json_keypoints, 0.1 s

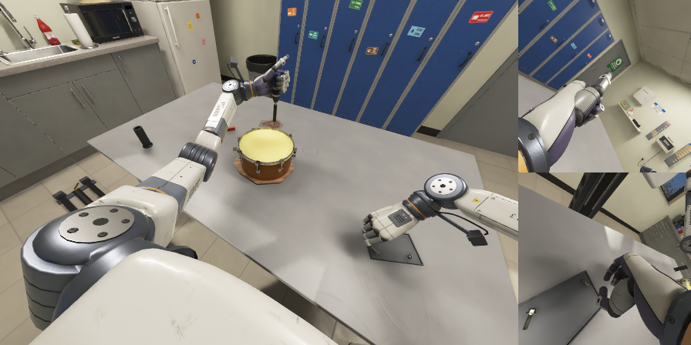R 477 -139 39, 5 10 -99, -82 57 2, 5, tips 18 33 106, 18 61 108, 7 43 74, -10 40 66, -21 39 60. L 727 293 337, 0 -99 11, -99 -1 -17, 0, tips 66 -95 80, 22 -38 70, 5 -36 69, -11 -34 67, -27 -38 70. Base. Head 32 48. Camera 117 43 567, 57 36 -74, 54 -84 0
{"right": {"points": [471.0, -151.0, 158.8, 486.8, -146.4, 39.3, 466.5, -132.5, 39.7], "thumb": [17.7, 32.5, 106.1], "index": [18.4, 61.0, 107.9], "middle": [6.6, 43.3, 74.1], "ring": [-9.7, 39.9, 66.2], "little": [-21.1, 39.2, 59.9]}, "left": {"points": [727.5, 412.3, 324.1, 717.2, 292.9, 335.1, 737.0, 293.2, 338.4], "thumb": [66.1, -94.6, 79.9], "index": [21.6, -38.0, 70.4], "middle": [4.8, -36.1, 68.7], "ring": [-11.2, -33.7, 66.9], "little": [-27.4, -38.3, 69.9]}, "base": [0.0, 0.0, 0.000], "head": [0.566, 0.831]}

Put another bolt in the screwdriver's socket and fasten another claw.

{"right": {"points": [468.8, -155.5, 135.8, 479.0, -162.3, 15.8, 458.7, -148.1, 15.8], "thumb": [17.7, 32.6, 105.9], "index": [18.3, 61.1, 107.9], "middle": [6.6, 43.5, 74.3], "ring": [-9.7, 39.9, 66.3], "little": [-21.0, 39.2, 60.0]}, "left": {"points": [728.1, 413.5, 321.5, 718.3, 293.9, 331.7, 738.0, 294.2, 335.0], "thumb": [64.4, -95.5, 80.0], "index": [22.4, -39.1, 67.6], "middle": [4.8, -38.7, 63.5], "ring": [-12.0, -36.6, 63.0], "little": [-27.5, -38.9, 67.8]}, "base": [0.0, -0.1, 0.000]}
